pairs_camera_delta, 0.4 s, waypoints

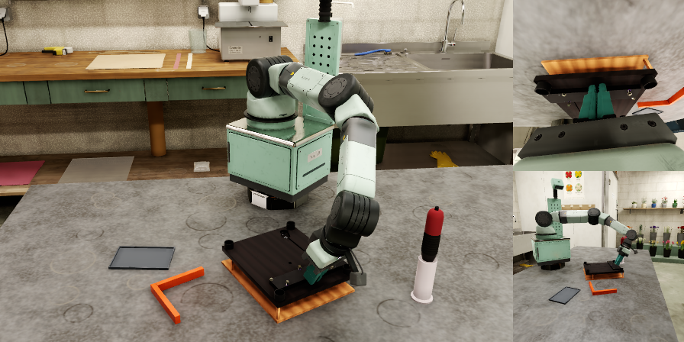R 122 225 1071, -26 66 71, -78 28 -55, 6. Camera 712, 0 -92 -40

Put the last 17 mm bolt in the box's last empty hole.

grip=+15
